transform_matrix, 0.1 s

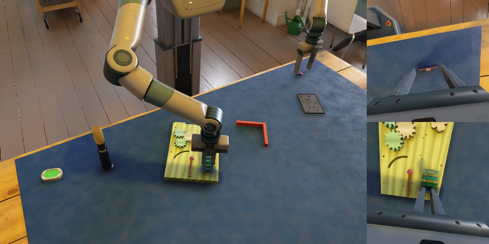R 623 -256 801, 0 0 -100, 55 84 0, 17. L 287 562 796, 0 0 -100, 2 100 0, 82. Base. Camera 1210 -671 1736, -64 34 -69, 47 88 0
right matrix: -0.836 0.549 0.001 0.623 0.549 0.836 0.003 -0.256 0.001 0.003 -1.000 0.801; gripper: 0.017
left matrix: -1.000 0.016 -0.001 0.287 0.016 1.000 -0.004 0.562 0.001 -0.004 -1.000 0.796; gripper: 0.082
base: 0.000 0.000 0.000

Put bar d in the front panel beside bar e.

right matrix: -0.836 0.549 0.000 0.624 0.549 0.836 0.002 -0.256 0.001 0.002 -1.000 0.799; gripper: 0.000
left matrix: -1.000 0.017 -0.001 0.286 0.017 1.000 -0.004 0.562 0.001 -0.004 -1.000 0.796
